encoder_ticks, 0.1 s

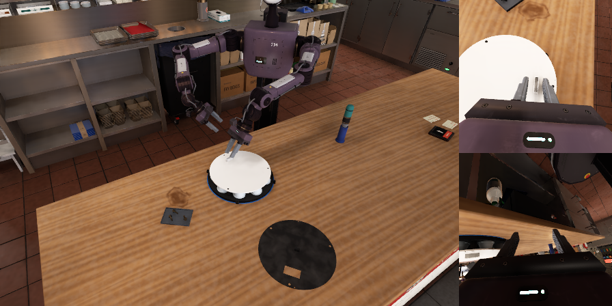R joints 75 58 -85 86 -65 35 35, 502 -187 71, -9 71 -70, -99 0 14, 70. L joints 85 0 -90 38 -51 -2 -94, 736 -59 92, 45 -36 -82, -64 -77 -2, 29. Torso joints 633. Base. Camera 1713 191 928, -74 -19 -64, -25 97 0
2907,2702,1085,3023,1309,2451,2449,70,3017,2048,1022,2478,1470,2024,978,29,633,0,0,2048

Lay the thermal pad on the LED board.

2906,2702,1085,3022,1310,2451,2449,70,3030,2051,1027,2487,1456,2025,984,29,633,0,0,2048
